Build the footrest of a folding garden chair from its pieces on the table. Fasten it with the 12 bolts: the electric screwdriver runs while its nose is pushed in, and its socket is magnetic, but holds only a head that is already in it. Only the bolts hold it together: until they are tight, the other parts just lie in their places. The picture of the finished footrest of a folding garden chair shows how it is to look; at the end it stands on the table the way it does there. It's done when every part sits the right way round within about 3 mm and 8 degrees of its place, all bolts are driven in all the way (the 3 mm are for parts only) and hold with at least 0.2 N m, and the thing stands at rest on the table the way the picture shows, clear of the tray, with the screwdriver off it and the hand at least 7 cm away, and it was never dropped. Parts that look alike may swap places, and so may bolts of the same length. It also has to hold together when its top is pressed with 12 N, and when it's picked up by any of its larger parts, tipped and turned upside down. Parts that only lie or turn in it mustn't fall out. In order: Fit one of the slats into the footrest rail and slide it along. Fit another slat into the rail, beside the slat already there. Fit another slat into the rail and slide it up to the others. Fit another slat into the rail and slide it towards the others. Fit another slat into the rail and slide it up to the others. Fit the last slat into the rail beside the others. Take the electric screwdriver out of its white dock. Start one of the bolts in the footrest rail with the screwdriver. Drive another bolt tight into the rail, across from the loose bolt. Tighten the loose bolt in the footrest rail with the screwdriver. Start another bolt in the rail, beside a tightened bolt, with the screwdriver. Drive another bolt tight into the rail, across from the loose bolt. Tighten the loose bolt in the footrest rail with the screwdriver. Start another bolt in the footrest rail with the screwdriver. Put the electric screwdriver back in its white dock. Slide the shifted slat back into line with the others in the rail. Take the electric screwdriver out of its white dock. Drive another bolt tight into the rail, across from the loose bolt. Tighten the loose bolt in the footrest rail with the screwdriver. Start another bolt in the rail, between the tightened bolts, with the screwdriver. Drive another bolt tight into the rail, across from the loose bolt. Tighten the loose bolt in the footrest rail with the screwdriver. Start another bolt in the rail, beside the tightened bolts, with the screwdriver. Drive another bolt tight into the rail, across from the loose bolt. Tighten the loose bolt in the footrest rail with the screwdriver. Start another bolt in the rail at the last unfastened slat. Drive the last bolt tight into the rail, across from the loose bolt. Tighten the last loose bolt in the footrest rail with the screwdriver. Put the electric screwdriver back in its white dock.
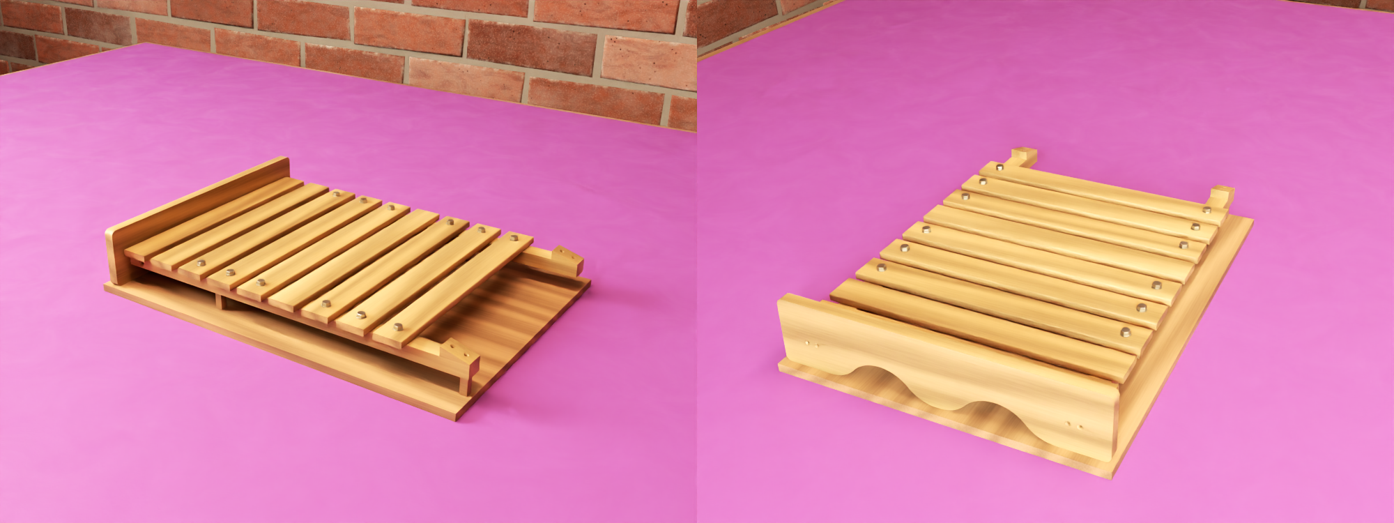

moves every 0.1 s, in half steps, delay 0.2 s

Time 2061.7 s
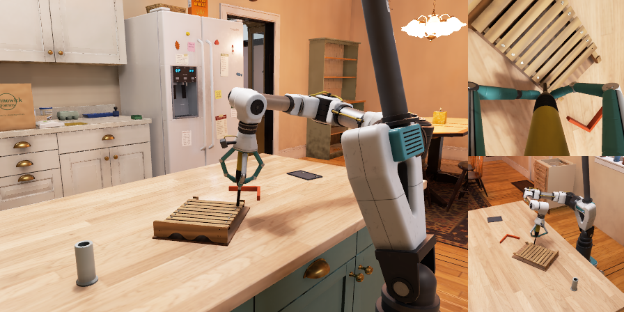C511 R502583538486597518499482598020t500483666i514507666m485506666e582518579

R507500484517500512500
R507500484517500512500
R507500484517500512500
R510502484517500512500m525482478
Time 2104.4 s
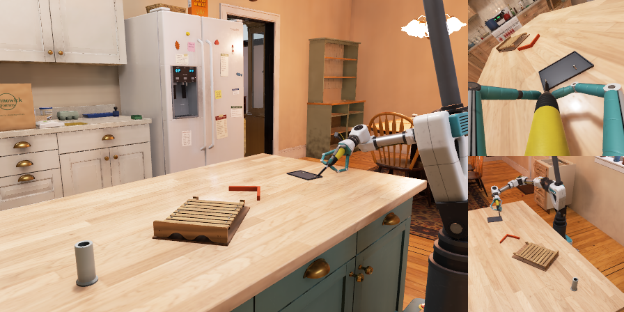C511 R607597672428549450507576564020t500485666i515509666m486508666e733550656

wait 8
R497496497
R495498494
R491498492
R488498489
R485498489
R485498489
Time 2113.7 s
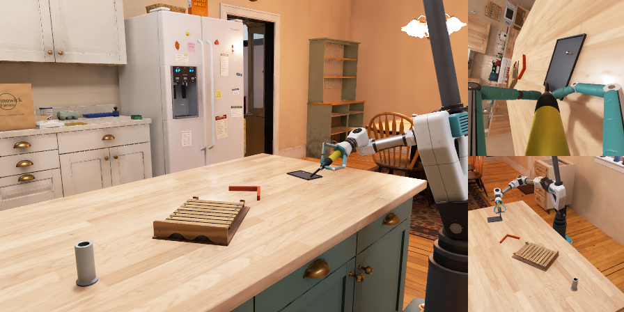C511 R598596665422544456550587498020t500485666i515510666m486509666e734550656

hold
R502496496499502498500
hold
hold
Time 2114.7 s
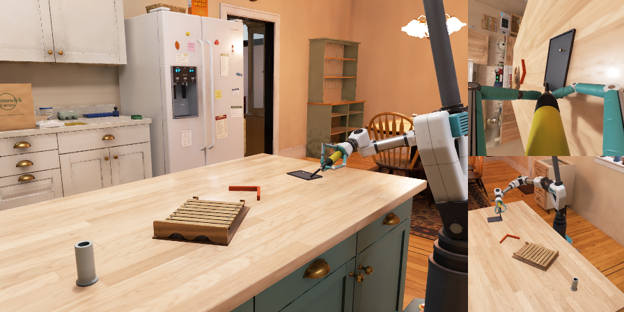C511 R598597665421544457552585490020t500485666i515510666m486509666e735549656

R502506499m528492481
R502506499
R500496497i469487475
Ri469486474
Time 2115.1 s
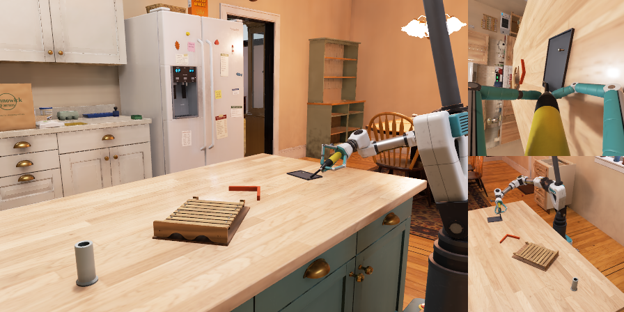C511 R598598665421543457552585490020t500485666i515509666m486508666e735550656

Ri469487475
Ri470487476
hold
hold
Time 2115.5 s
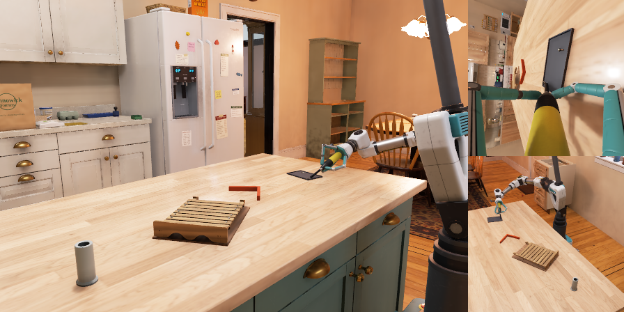C511 R598598665421543457552585489020t500485666i515509666m486508666e735550655

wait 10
R499496496
R495498494
R492498491
R488498489
R487498488
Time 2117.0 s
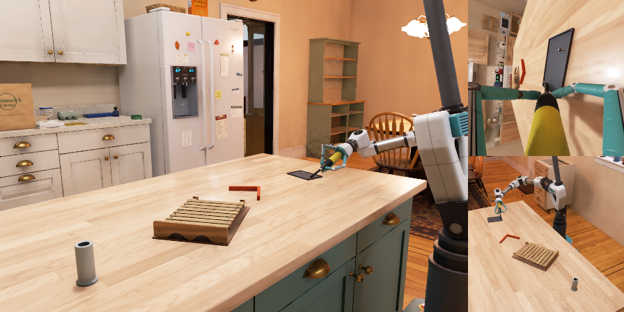C511 R598598665421543457552585490020t500485666i515509666m486508666e735550656

R485496489
R489498491i469487475
R492498494
R495498494i470487476
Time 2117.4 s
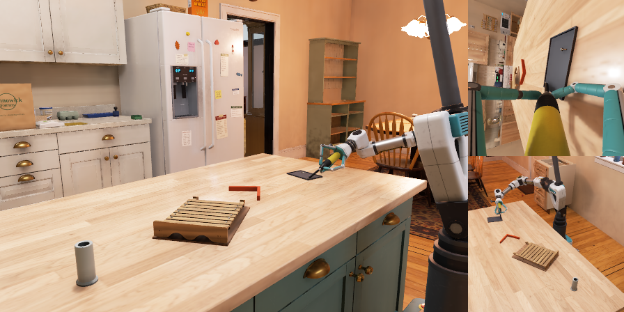C511 R596598663421543457552585489020t500485666i515509666m486508666e733551656

R495496494
hold
R496498495500500497500
R500498497492504494500i469487476
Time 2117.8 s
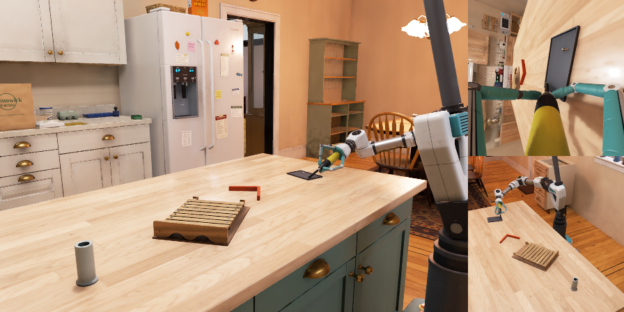C511 R595598663421543457552585489020t500485666i515509666m486509666e733551656

R504498499485510489500m527492481
R504498499487508490500
R503496497492506494500
R499496496
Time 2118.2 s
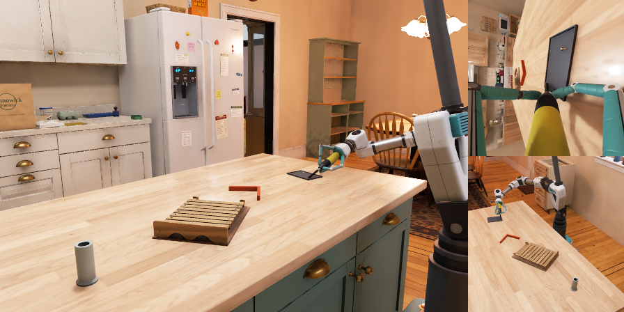C511 R595598663421543457554582483020t500485666i515509666m486508666e733550656

R496496495
R495496494i470487476
R495496494
R495494494
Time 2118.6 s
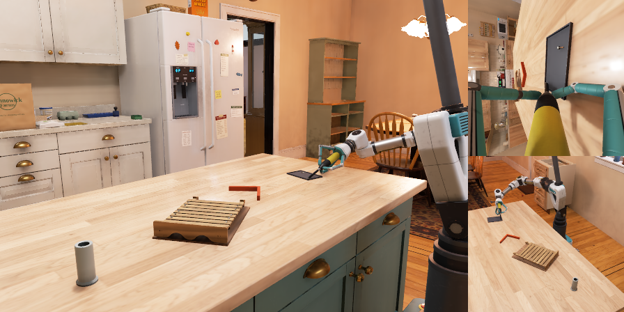C511 R595598663421543457555581480020t500485666i515509666m486509666e733550656

hold
R495492494
R495490494
Ri470487477
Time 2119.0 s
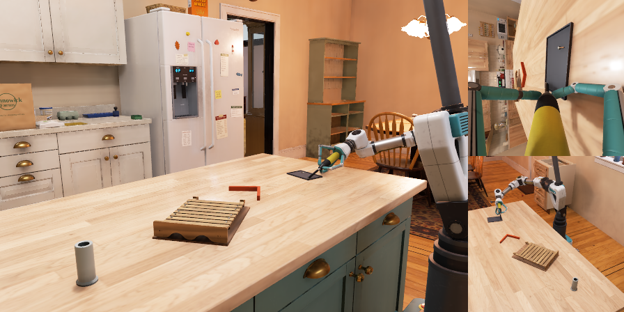C511 R595597663421544457555581480020t500485666i515509666m486509666e733550656

R498490494
R502490496
R504488499
R507486499
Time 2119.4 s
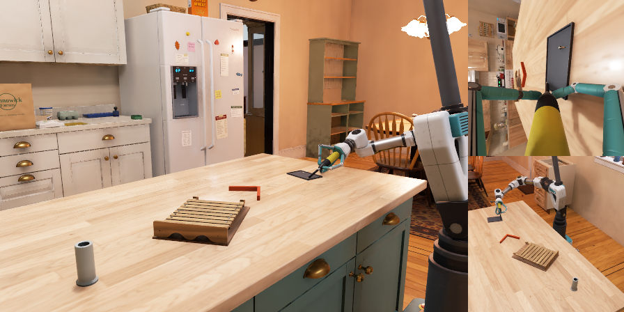C511 R595597663421544457555581481020t500485666i515510666m486509666e733550656

R510484499
R510484494
R511486491
R508490491
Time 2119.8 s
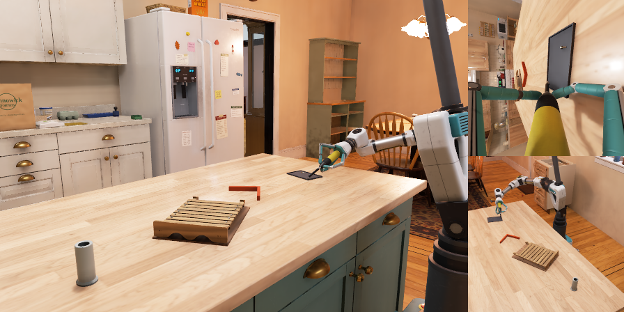C511 R596595663421543457555581480020t500485666i515510666m486509666e734549656

hold
hold
hold
hold
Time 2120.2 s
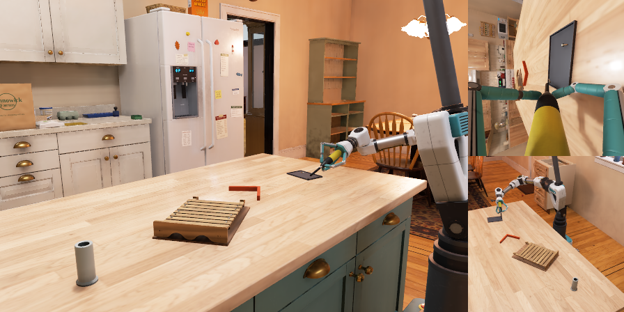C511 R597594662421543457555581480020t500485666i515510666m486509666e736549655

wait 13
Ri470488477
hold
hold
hold
hold
hold
R499490498506498498500
R496480501513494494500
R491466505526488491500
R487452509541482486500t500512492
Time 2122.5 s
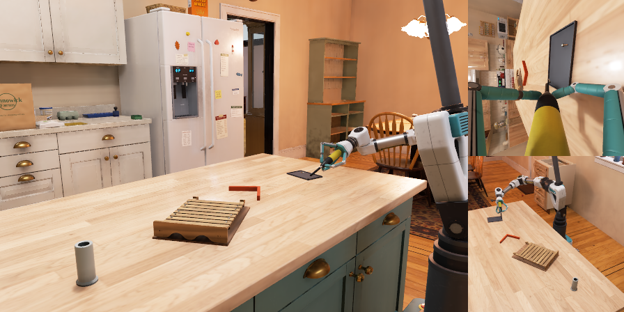C511 R597594662422545457556581483020t500485666i515510666m486509666e735548656

R483444514551476483500
R480444520557470477500
R477450528560466475500e420452532
R473456533559462473500
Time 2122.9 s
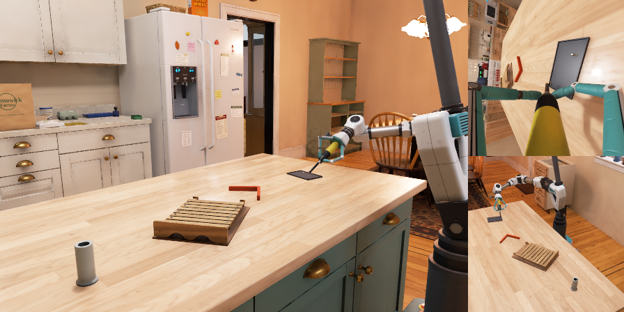C511 R595587665431562462563577511020t500485666i515510666m486509666e728543659

R473462539557458472500i470487477
R471468540556456470500
R470474539552454468500
R468482536549452465500
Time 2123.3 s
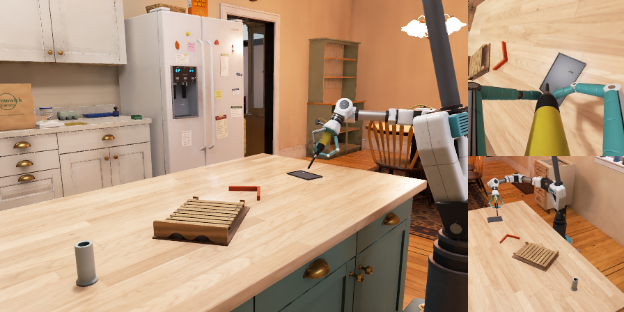C511 R592583672450582471566557549020t500485666i515510666m486509666e712535664

R466490532545450464500m527491480e375446502
R465496527542448463500
R467504520537448463500
R471512515532452464500
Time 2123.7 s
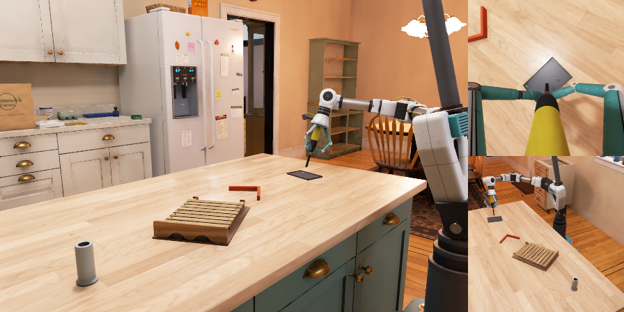C511 R588583680474595484555528579020t500485666i515510666m486509666e692526665

R475516508526460469500i470487476
R481514503519470476500
R490508501513480484500
R494502500508488491500
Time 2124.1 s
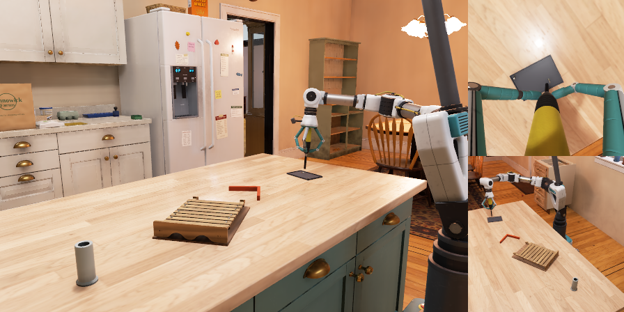C511 R585586683495600495537506593020t500485666i515510666m486509666e675521663

R499500498
hold
R500496497501500502500
hold
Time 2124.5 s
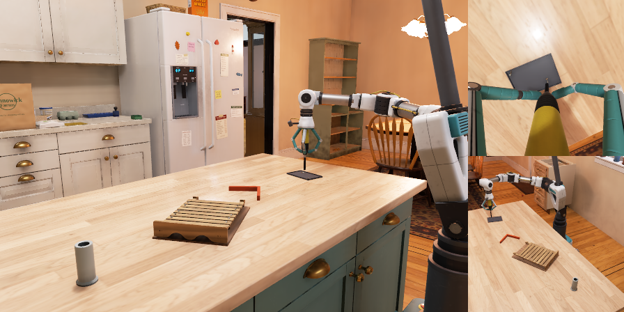C511 R584587683499600498532502595020t500485666i515510666m486509666e672520662

R500494497
hold
hold
hold
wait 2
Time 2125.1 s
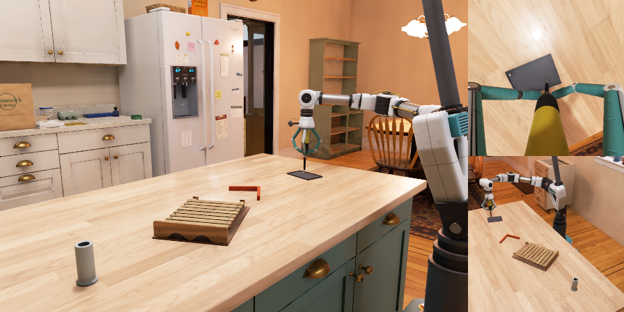C511 R584587683498600498532502595020t500485666i515510666m486509666e672520662

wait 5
R498496494
R495500494
R489502494498498501500i470487477
R488502495
R488500495
R489500494500498500500
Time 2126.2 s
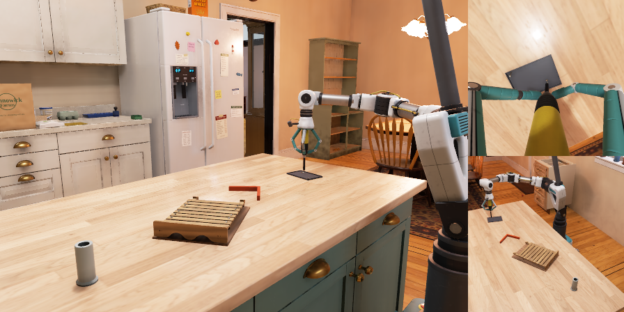C511 R583587683498600498532502595020t500485666i515510666m486509666e672521662

R492500494
R496502495
hold
R500500497
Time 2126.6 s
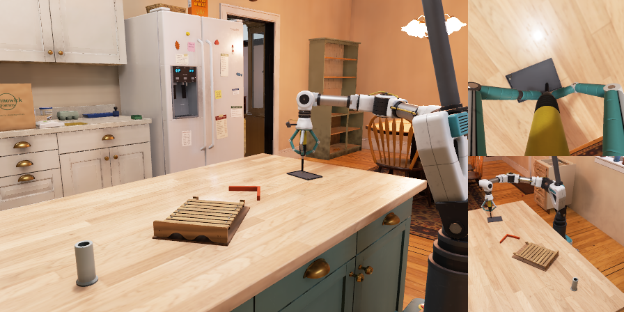C511 R581588683498600498531503595020t500485666i515509666m486509666e670521662

hold
R502500496
R502500496
R502500496
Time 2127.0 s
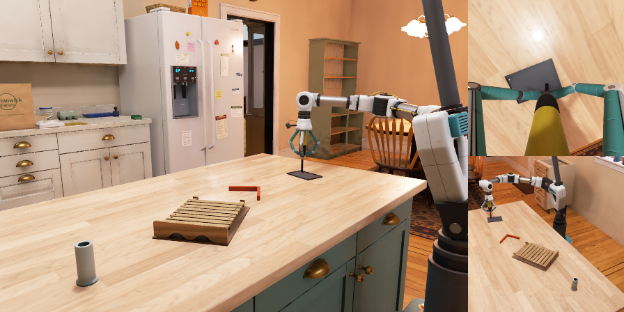C511 R581589683498600498530503595020t500485666i515509666m486509666e669522662

R500494497
hold
hold
hold
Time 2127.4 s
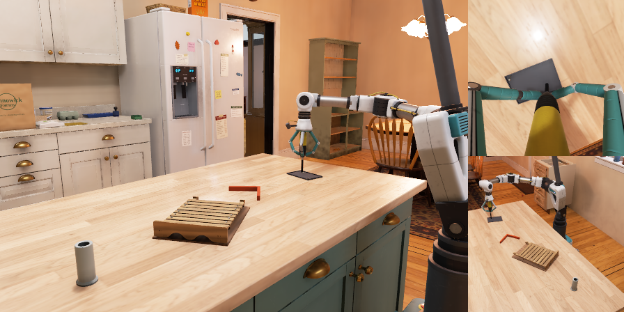C511 R581589682498600498530503595020t500485666i515509666m486509666e670522662

hold
hold
hold
R500496497500510500500
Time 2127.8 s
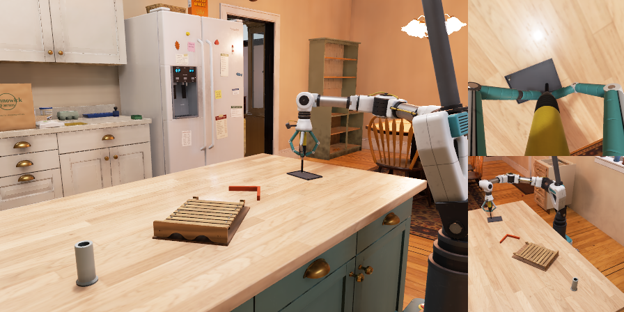C511 R581589683498600498530503595020t500485666i515509666m486509666e670522662

R500498497500528500500
R500498497500554500500
R500498497500580500500
R499498498500598500500
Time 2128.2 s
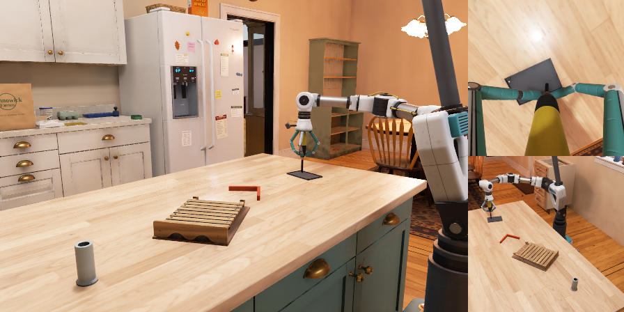C511 R581589683498600498543503590020t500485666i515509666m486509666e670522662

R499498498502606499500
R499498498502608499500
R497498497502610499500
R499496498500610500500
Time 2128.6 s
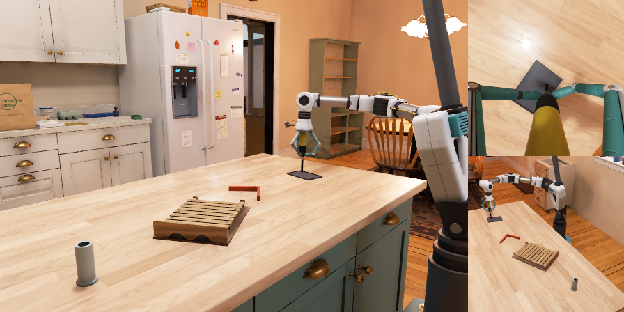C511 R581589683497600500586503551020t500485666i515509666m486509666e669522662

R499496498500610500500
R500496497500610500500e496496498
R500496497500610500500
R500496497500610500500
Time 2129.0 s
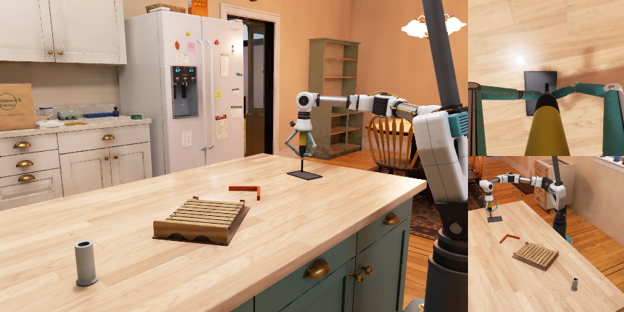C511 R581589683497600501600503498020t500485666i515509666m486509666e669521661

R502496499500608500500
R502496499502608499500
R502496499502610499500
R502498499502610499500
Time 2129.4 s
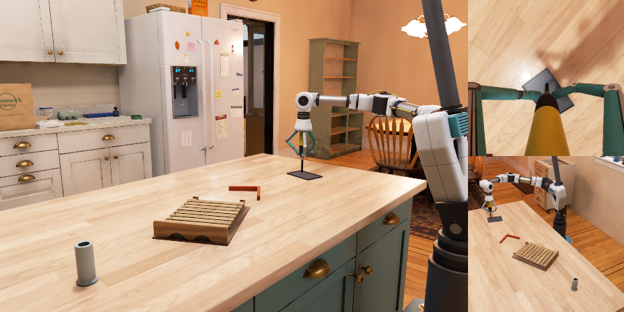C511 R581589683499600502574502433020t500485666i515509666m486509666e669520661

R502498499501610502500
R502498499501610502500e492496497
R502498499500610500500
R502496499500598500500
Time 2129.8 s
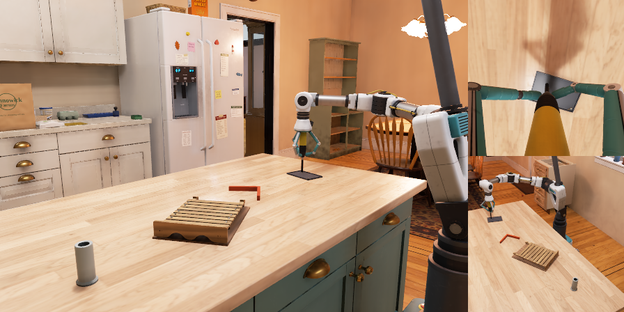C511 R581589683500600503527503404020t500485666i515509666m486509666e668520661

R502496496500580500500
R502496496500554500500
R502496496500530500500
R500494497i469487476
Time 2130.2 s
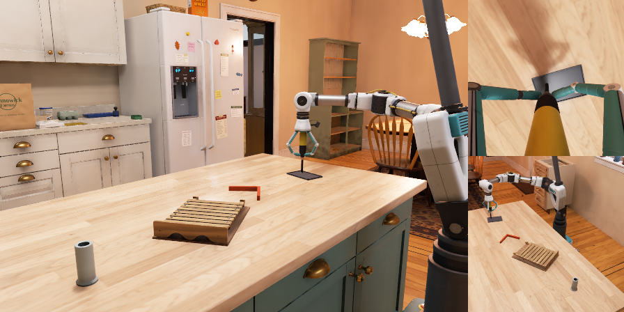C511 R581589684502600502470503405020t500485666i515509666m486509666e667519660

R500492497
R497488497i470487477
R493484495
R488480495
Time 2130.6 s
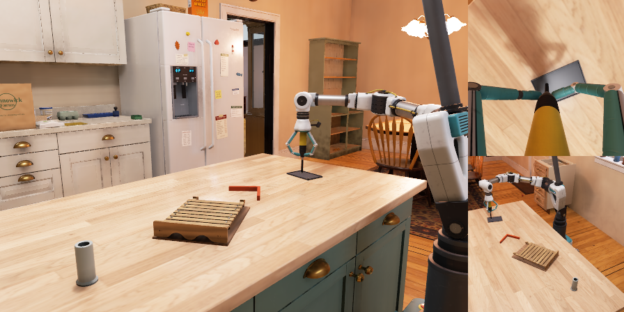C511 R581589684502600502465503407020t500485666i515509666m486509666e667519660

R483480493
R485482495
hold
hold
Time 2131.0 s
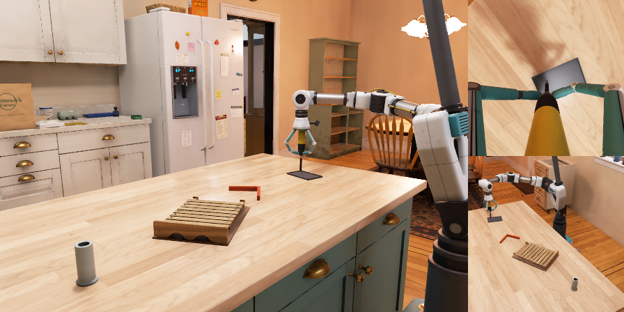C511 R579587683502600502465503406020t500485666i515509666m486509666e665518660

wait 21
Rt500513492
hold
hold
hold
hold
R505494496501498502500
R516492494504490507500
R532488491507480518500
R558486487512468529500
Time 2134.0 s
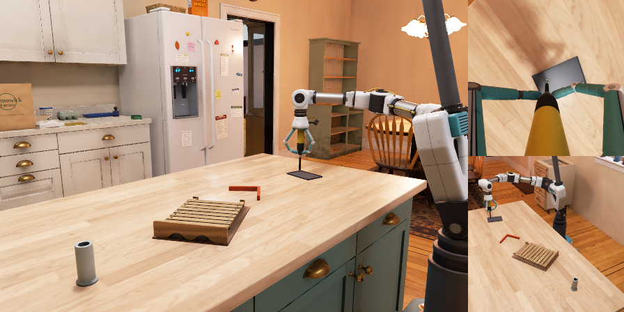C511 R579586683502600502465503406020t500485666i515509666m486509666e666517660

R579486482516458539500
R602488478521450543500
R615492477525444544500
R622496476529440543500
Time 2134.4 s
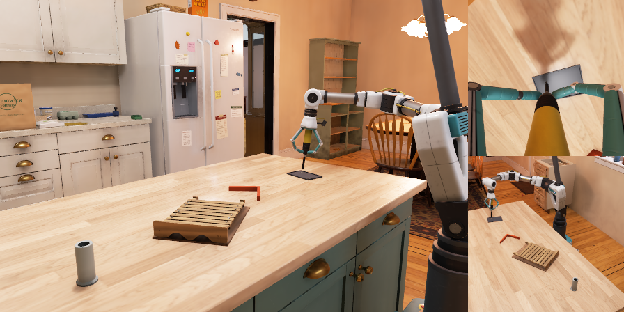C511 R587585682484598509483506402020t500485666i515509666m486509666e693520665

R622500476532440541500
R618504475535440538500
R611506478537440534500
R601510482540440531500
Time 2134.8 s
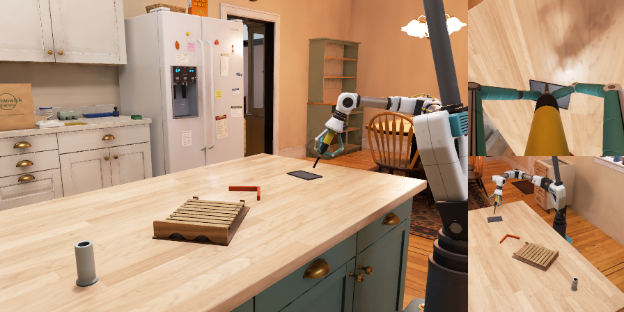C511 R603585680459590514510520403020t500485666i515509666m487509666e721526662

R589510487542438527500
R576512493543438526500
R558510500542436524500
R536510508541436523500
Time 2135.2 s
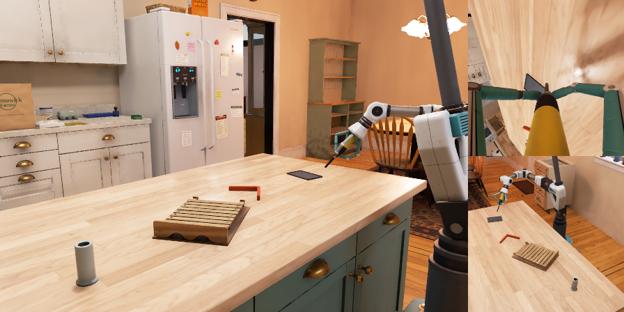C511 R620586677435575515538549422020t500485666i515510666m487509666e756533644

R514510517541434520500
R490510525541434520500
R465510530538432520500
R439508534535430520500
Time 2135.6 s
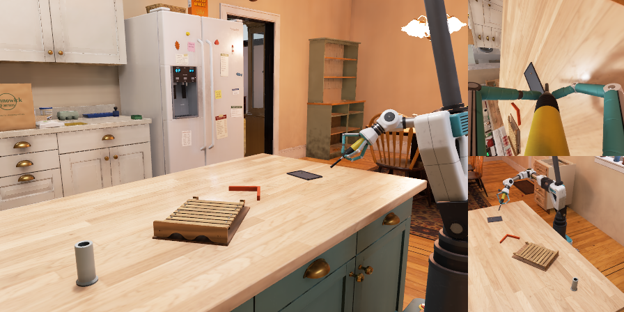C511 R626588677423564505553568449020t500485666i515510666m487509666e763534638

R418508536531428521500e393512581
R399512542527428522500
R390516544524428524500e337522593
R395522543519434526500
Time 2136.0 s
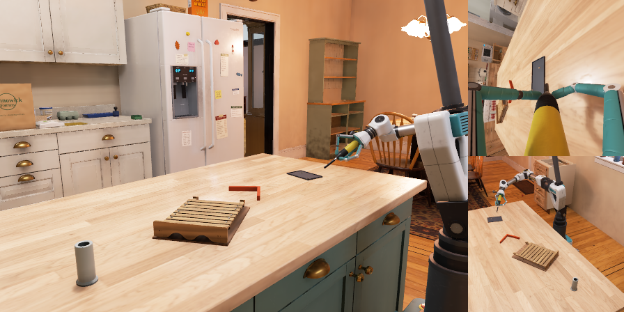C511 R617590682419556485558581487020t500485666i515510666m487509666e753536646

R409522541514442525500i469487477
R435516529508456522500
R462512517506470516500
R481508509504484510500
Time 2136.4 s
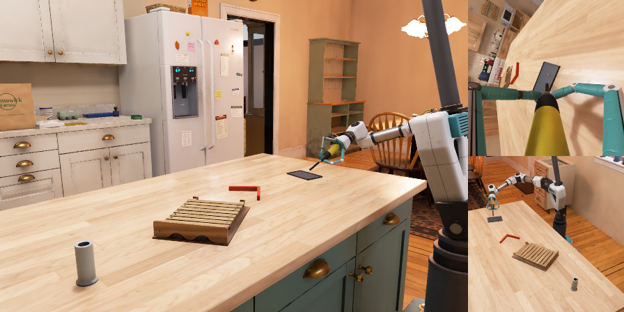C511 R599594689423546456543589519020t500485666i515510666m487509666e719542662

R491502502
R497498497503500500500
hold
hold
